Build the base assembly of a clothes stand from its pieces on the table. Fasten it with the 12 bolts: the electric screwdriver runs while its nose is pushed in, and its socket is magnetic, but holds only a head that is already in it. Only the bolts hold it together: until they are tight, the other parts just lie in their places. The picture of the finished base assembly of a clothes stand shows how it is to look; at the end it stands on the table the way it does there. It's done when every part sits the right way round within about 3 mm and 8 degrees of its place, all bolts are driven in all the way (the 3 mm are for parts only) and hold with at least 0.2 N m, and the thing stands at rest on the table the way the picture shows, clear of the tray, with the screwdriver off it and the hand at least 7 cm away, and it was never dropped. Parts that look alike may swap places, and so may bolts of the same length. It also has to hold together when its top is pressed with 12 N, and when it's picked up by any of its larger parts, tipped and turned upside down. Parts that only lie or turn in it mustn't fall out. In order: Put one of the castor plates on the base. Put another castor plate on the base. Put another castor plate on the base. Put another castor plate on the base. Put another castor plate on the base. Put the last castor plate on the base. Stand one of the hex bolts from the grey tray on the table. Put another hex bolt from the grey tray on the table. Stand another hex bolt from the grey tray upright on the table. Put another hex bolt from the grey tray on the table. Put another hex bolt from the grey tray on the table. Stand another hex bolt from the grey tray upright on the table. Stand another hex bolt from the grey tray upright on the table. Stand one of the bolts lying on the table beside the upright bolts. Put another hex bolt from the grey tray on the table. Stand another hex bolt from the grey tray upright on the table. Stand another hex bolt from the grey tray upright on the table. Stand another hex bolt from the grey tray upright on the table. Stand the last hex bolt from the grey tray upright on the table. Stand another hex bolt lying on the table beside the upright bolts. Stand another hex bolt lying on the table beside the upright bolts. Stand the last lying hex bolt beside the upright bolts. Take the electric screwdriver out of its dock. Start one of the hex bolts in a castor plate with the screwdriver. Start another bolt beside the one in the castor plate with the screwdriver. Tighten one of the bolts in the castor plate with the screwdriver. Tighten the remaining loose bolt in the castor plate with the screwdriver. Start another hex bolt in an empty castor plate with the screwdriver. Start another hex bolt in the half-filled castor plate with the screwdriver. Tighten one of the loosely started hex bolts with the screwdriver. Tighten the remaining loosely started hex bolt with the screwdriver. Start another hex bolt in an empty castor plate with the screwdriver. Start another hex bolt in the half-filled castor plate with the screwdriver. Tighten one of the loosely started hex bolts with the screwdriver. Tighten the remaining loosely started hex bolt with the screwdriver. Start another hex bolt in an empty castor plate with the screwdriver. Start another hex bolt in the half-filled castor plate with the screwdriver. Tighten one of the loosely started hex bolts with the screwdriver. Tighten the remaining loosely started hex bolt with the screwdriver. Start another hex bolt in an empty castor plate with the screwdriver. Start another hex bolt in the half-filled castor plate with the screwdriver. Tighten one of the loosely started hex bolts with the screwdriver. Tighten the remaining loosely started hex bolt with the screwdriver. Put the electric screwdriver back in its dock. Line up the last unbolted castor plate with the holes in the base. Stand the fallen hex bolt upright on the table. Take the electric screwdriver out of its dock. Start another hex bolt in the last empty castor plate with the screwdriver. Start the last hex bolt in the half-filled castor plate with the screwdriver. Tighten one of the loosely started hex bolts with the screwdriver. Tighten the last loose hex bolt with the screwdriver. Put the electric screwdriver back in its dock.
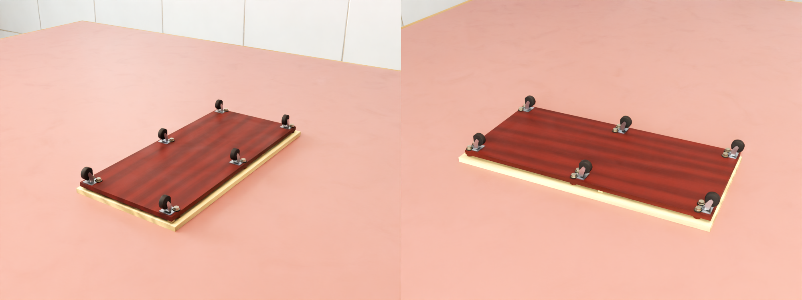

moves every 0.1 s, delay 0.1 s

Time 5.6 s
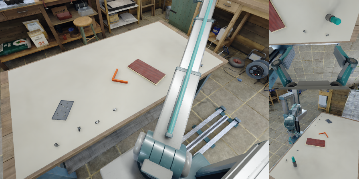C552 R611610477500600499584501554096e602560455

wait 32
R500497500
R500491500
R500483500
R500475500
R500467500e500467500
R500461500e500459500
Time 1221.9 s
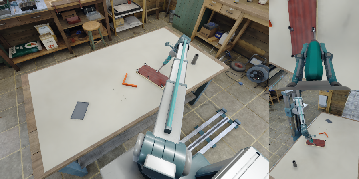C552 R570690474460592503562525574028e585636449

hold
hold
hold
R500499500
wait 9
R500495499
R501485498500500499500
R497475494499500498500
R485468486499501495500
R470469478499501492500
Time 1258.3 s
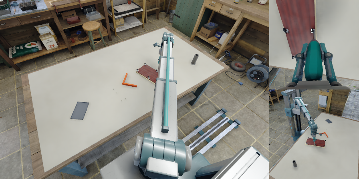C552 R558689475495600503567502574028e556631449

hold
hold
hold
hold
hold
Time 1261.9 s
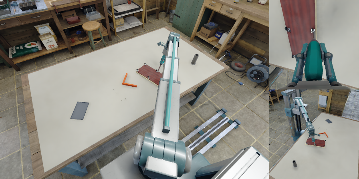C552 R563689475480598501566513574028e567632450

R514504498501500513500
R513504498501500513500
R512504498501500511500
R509503498501500509500
R506502499
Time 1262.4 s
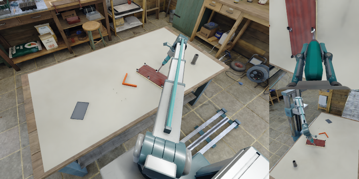C552 R568691475463593502563523574028e580635449

R503500499500500503500
R502499500
R502497499
R502495499
hold
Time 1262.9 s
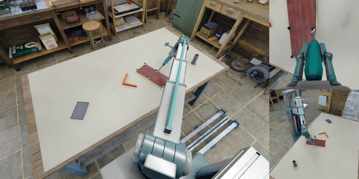C552 R569691474460592503562525574028e584637449

hold
hold
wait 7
R499498500500500499500
R495494500500500494500
R489489499500500489500
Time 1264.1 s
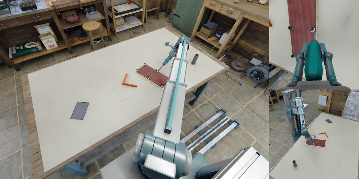C552 R570690474460592503562525574028e584636449

R481486497500500483500
R475486495500500481500
R472490495500500480500
R473494496500501482500
R477498496500501485500
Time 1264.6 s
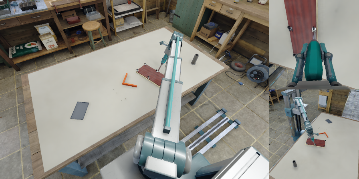C552 R563686473479598503566512574028e569629447

R482500498500501488500
R489502498
R494505499
R498506500
R499506500
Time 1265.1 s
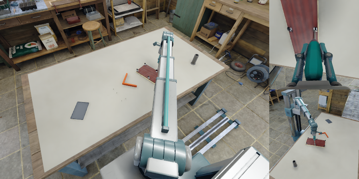C552 R556686472495600503568502574028e555628446

R500506500
R500506500
R500507500
R499509501
hold
